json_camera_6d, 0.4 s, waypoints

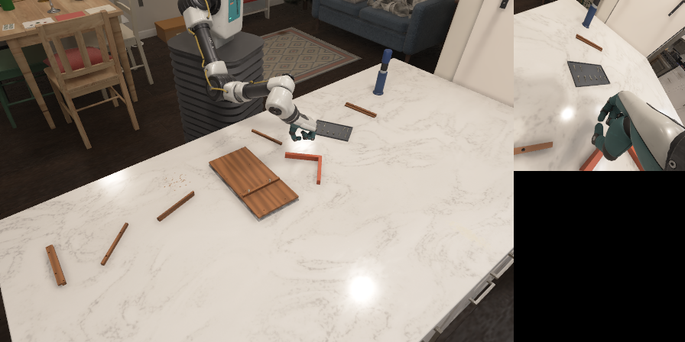R 165 -110 1298, 1 73 68, 94 -23 23, 0, tips 18 37 106, 19 56 107, 7 43 73, -10 40 65, -21 39 59. Base. Camera 832, -1 -74 -67
{"arm": {"position": [0.165, -0.110, 1.298], "rotation": [-0.328, -0.640, 0.695, 0.945, -0.229, 0.234], "gripper": 0.000, "thumb": [0.018, 0.037, 0.106], "index": [0.019, 0.056, 0.107], "middle": [0.007, 0.043, 0.073], "ring": [-0.010, 0.040, 0.065], "little": [-0.021, 0.039, 0.059]}, "base": [0.000, 0.000, 0.000]}

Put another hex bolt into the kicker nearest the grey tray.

{"arm": {"position": [0.173, -0.108, 1.294], "rotation": [-0.291, -0.638, 0.713, 0.957, -0.202, 0.210], "gripper": 0.000, "thumb": [0.017, 0.035, 0.107], "index": [0.018, 0.059, 0.108], "middle": [0.007, 0.043, 0.073], "ring": [-0.010, 0.040, 0.066], "little": [-0.021, 0.039, 0.060]}, "base": [0.000, 0.000, 0.000]}
